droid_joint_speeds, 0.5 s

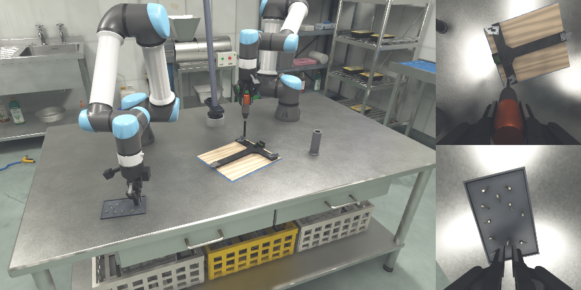R joints -23 18 119 137 90 -92, 570 -491 40, 0 0 -100, -93 36 0, 11. L joints 42 -10 118 108 90 42, 266 53 222, 0 0 -100, 0 -100 0, 35. Camera 1451 -522 700, -82 31 -48, 35 94 0

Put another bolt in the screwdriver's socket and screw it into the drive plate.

[0.00, 0.04, 0.03, 0.08, 0.00, 0.00, 0.84, 0.00, 0.01, 0.02, 0.03, 0.00, 0.00, 1.00]
